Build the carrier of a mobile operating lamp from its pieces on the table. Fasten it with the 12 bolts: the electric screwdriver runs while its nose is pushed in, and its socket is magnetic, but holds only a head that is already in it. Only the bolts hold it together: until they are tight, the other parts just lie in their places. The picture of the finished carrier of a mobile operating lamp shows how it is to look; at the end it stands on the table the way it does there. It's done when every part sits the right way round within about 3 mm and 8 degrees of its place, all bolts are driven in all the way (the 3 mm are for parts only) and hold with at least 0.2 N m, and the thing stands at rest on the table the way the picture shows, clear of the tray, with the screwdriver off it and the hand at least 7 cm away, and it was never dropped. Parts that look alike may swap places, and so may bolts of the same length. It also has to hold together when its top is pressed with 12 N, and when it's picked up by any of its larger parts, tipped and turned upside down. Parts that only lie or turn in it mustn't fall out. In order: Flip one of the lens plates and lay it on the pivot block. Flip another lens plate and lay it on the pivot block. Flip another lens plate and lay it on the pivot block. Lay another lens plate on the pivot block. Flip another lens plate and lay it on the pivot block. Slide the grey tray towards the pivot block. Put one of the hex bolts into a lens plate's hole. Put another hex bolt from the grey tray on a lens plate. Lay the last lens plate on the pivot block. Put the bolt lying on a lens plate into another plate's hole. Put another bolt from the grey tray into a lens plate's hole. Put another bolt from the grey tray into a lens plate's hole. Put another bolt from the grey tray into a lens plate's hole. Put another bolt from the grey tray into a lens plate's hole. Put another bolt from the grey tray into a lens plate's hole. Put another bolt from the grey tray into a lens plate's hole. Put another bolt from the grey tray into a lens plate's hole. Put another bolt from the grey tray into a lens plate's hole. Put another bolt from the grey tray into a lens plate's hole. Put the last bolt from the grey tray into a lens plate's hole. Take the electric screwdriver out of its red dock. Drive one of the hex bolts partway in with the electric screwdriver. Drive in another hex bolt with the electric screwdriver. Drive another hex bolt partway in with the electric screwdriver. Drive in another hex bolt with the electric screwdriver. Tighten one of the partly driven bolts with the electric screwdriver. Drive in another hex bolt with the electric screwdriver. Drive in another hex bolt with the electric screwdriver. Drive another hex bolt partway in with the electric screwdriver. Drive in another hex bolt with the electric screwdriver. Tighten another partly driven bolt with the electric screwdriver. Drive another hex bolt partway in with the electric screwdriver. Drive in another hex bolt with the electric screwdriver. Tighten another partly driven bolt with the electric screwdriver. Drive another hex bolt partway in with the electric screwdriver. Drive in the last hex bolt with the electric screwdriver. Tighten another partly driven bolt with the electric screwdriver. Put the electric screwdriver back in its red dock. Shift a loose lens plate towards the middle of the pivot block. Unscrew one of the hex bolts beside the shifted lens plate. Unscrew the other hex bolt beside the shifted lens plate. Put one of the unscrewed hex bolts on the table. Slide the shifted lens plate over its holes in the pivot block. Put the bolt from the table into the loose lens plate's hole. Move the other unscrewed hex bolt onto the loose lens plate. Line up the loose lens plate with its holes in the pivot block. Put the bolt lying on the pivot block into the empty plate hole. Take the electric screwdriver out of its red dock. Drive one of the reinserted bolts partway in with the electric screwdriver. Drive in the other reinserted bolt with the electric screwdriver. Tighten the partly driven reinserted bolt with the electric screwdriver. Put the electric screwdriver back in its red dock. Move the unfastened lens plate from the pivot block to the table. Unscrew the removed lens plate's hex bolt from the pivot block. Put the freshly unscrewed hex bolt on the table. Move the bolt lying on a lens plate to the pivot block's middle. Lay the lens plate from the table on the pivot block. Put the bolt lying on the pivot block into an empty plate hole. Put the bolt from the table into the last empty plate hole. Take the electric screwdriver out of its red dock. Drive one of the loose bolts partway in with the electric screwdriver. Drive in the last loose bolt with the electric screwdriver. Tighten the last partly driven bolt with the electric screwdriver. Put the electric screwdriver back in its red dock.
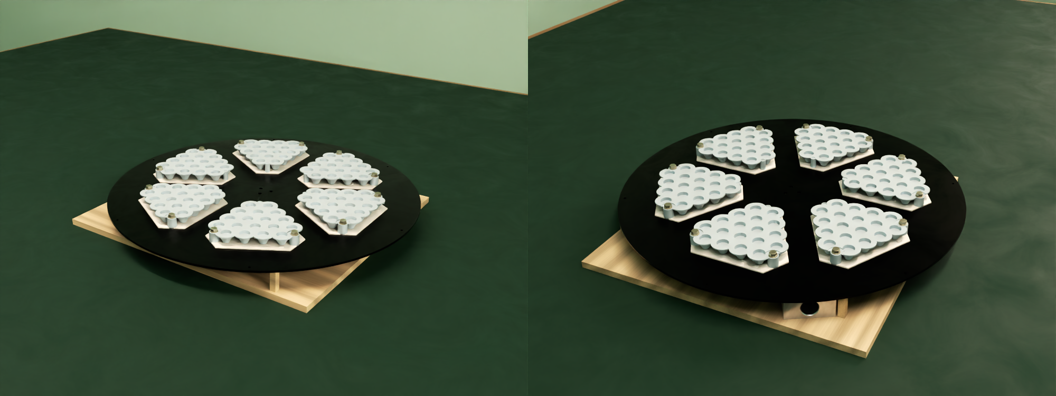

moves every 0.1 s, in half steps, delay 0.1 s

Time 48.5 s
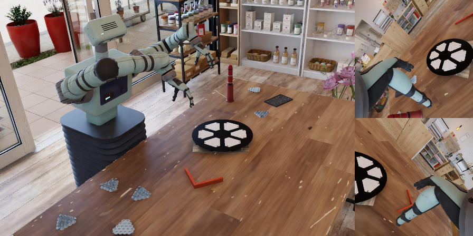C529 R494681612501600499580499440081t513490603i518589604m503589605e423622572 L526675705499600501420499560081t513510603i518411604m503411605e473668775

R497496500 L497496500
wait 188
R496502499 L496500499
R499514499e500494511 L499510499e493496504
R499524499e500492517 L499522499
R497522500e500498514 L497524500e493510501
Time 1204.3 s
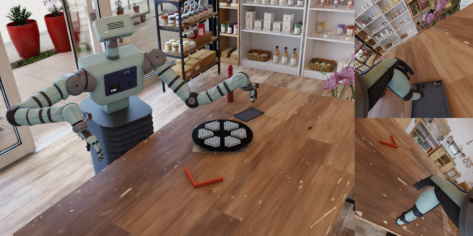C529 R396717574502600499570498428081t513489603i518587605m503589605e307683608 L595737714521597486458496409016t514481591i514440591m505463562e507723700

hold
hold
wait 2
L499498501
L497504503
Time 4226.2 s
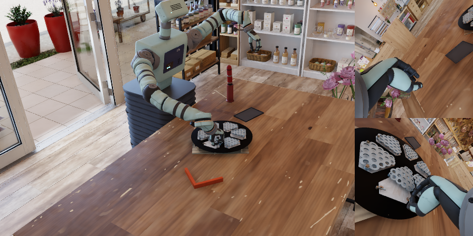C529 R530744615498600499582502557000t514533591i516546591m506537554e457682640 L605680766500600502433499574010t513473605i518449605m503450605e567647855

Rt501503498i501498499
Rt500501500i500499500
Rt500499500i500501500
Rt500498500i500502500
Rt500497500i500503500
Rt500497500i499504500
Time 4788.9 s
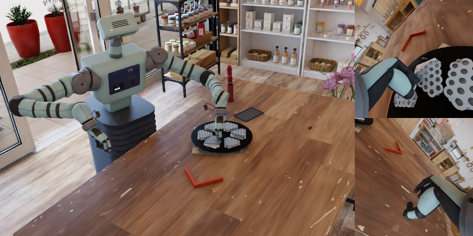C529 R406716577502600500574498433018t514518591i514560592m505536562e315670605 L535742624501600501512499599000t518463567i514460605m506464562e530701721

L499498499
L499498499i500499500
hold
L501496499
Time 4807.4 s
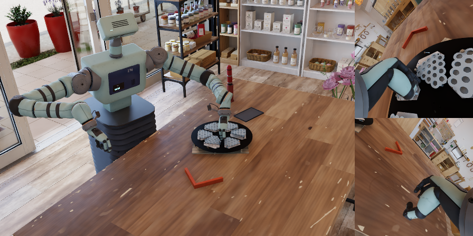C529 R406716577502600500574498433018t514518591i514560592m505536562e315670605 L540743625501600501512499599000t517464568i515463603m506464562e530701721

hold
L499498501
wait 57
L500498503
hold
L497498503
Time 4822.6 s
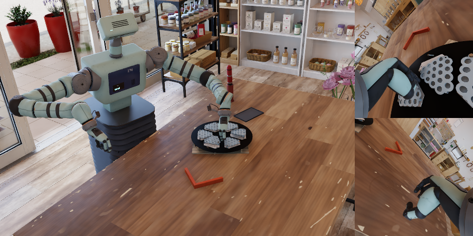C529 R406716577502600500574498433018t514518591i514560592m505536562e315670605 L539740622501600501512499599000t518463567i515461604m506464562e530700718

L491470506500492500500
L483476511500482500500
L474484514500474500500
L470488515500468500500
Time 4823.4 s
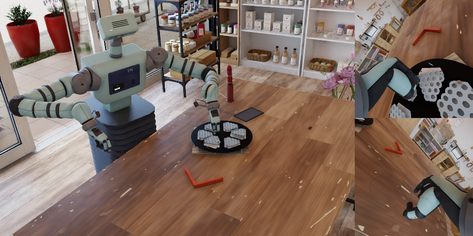C529 R406716577502600500574498433018t514518591i514560592m505536562e315670605 L530733627501600501474499597000t518463567i515461604m506464562e532697724

L487496507500488500500
hold
L499496501
L499496501
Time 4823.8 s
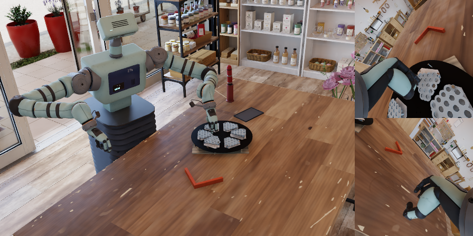C529 R406716576502600500574498433018t514518591i514560592m505536562e315670605 L528733628501600501469499595000t518463567i515461604m506464562e532697724

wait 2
Lt500500504i499495502
Lt499503519i498481504
Lt497520534i498464503
Lt496540532i499458498
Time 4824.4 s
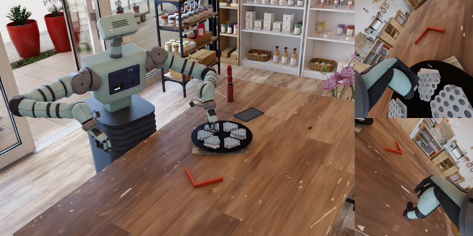C529 R406716577502600500574498433018t514518591i514560592m505536562e315670605 L528733628501600501469499595000t517466585i513444608m506464562e532697724

Lt496544519i500467496
Lt498528505
Lt499514498
Lt500506498
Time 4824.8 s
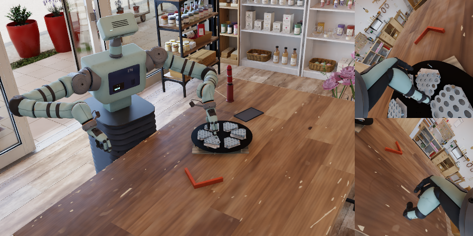C529 R406716577502600500574498433018t514518591i514560592m505536562e315670605 L528733628501600501469499595056t513506604i513412604m506464562e532697724

Lt500504499
Lt500497501i500502501
L500498503t500488501i500507501
L500502503t500484501i500511501
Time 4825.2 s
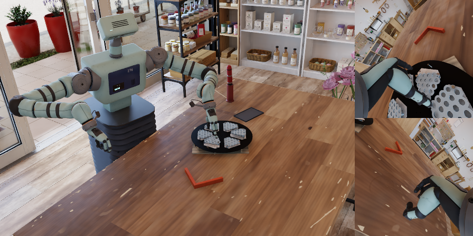C529 R406716577502600500574498433018t514518591i514560592m505536562e315670605 L528733628501600501469499595054t513506604i513414605m506464562e531697724

L500504503i500511501
L499506501t500490500i500513500
L499506501t500488500i500512500
L500506503t500488500i500511500
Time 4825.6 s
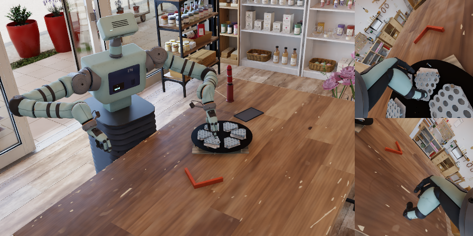C529 R406716577502600500574498433018t514518591i514560592m505536562e315670605 L528735628501600501469499595031t513490605i513430605m506464562e531698724

L501508504t500496500i500507500
L503508503t500499500i500505500
L500508503t500498500i500504500
L497508503i500503500
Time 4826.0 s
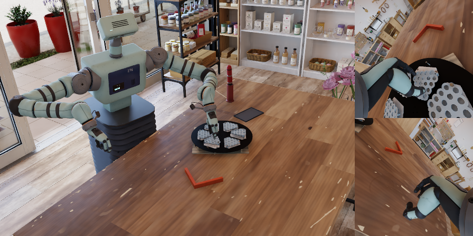C529 R406716577502600500574498433018t514518591i514560592m505536562e315670605 L529737628501600501469499595022t513485605i513437605m506464562e531699725

L499508501t501493499i501508499m500500499
L499506501t501482495i502519495m500500498
Lt499500500i500499500m499500500
Lt499504501i499494501m500500501
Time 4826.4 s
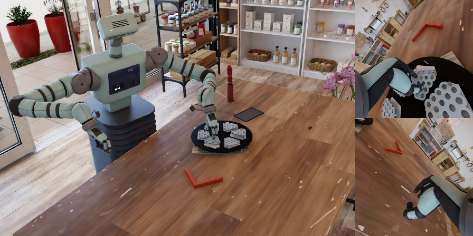C529 R406716577502600500574498433018t514518591i514560592m505536562e315670605 L528739628501600501469499595004t513473602i514450603m505464561e530700725

hold
hold
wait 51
L501498501
hold
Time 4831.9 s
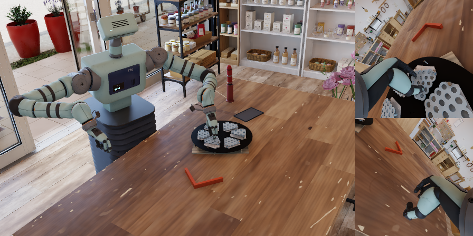C529 R406716577502600500574498433018t514518591i514560592m505536562e315670605 L529739628501600501469499595017t512481605i513440605m506464562e530700725

L499500501
L499502501
L499502501
L500502503
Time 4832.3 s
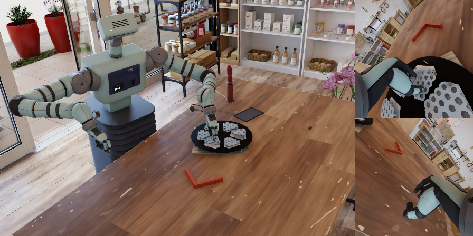C529 R406716577502600500574498433018t514518591i514560592m505536562e315670605 L529740628501600501469499595017t512481605i513440605m506464562e530701725

L500502503
hold
L499500501
hold
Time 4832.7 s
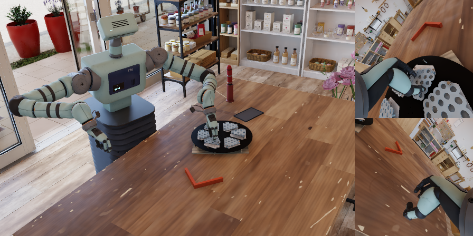C529 R406716577502600500574498433018t514518591i514560592m505536562e315670605 L529741628501600501469499595017t512481605i513440605m506464562e530701725

L500500503
L500502503
L499502501
L500496503
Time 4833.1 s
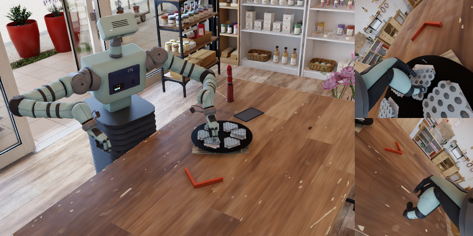C529 R406716577502600500574498433018t514518591i514560592m505536562e315670605 L529741628501600501469500595017t512482605i513440605m506464562e530702725

hold
L500498500
hold
hold
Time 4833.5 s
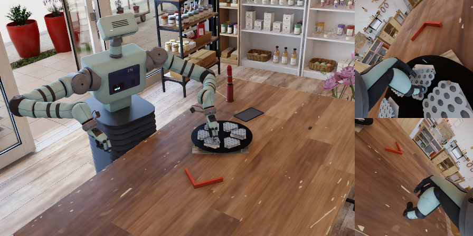C529 R406716576502600500574498433018t514518591i514560592m505536562e315670605 L529741628501600501469499595017t512482605i513440605m506464562e530701725

hold
hold
hold
hold
Li500499500
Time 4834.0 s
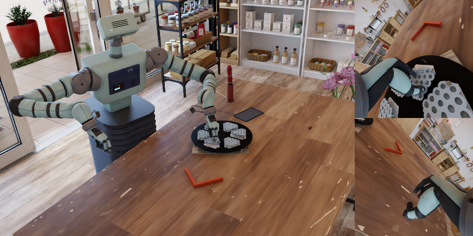C529 R406716577502600500574498433018t514518591i514560592m505536562e315670605 L529741628501600501469499595017t512482605i513440605m506464562e530701725

hold
L500500503t501501499
hold
Lt501501500
hold
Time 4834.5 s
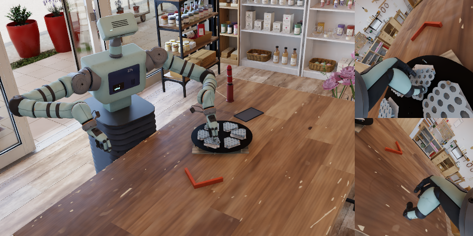C529 R406716577502600500574498433018t514518591i514560592m505536562e315670605 L529741628501600501469500595018t513482604i513439605m506464562e530702725

L500500500501502501500t500500501
L499500499501504501500t500497500i501503500
L499500499500506500500t500491499i501509499m500500498
L500500497500506500500t500487497i501512497m500500497
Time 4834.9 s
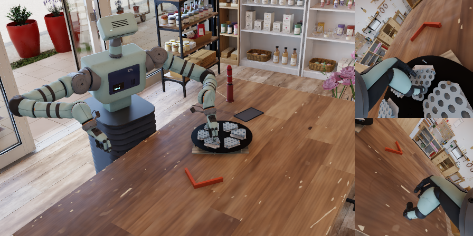C529 R406716577502600500574498433018t514518591i514560592m505536562e315670605 L529741627501600501472499596015t513480604i513442605m506464562e530701724

L500498497500506500500t500492498i501507498
L499498499500506500500t500499500i500501500m500500497
L500498500500508500500t500508502i499491503m500500502
L501498499500508500500t500509502i499491502m500500502
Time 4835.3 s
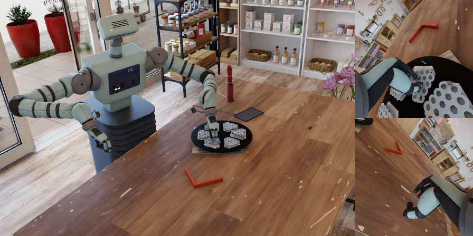C529 R406716576502600500574498433018t514518591i514560592m505536562e315670605 L529742626501600501477499597006t513474603i514448604m506464559e530701724

L501500499500506500500t500510502i499490502
L500500497500506500500t499507501i499491501m500500502
L501500499500506500500t499506500
L501502499500506500500i499494501
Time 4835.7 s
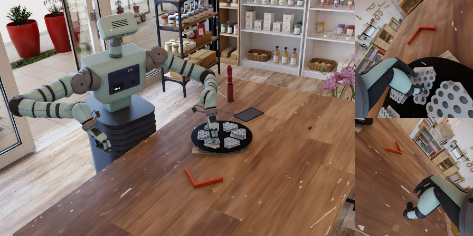C529 R406716577502600500574498433018t514518591i514560592m505536562e315670605 L529741625501600501482499598019t513483605i513440605m506464562e530701723

L500500500500506500500
L500500500500506500500t500501500i500496500
L501500499500506500500
L500500497500506500500t500499500
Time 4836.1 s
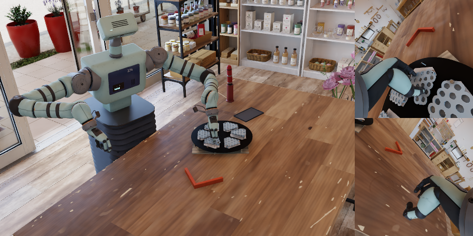C529 R406716577502600500574498433018t514518591i514560592m505536562e315670605 L529741625501600501486499599022t512485605i513438605m506464562e530700723

L500500497500506500500i500498500
Lt500498500
L500498500500504500500i500499500
Lt500497500
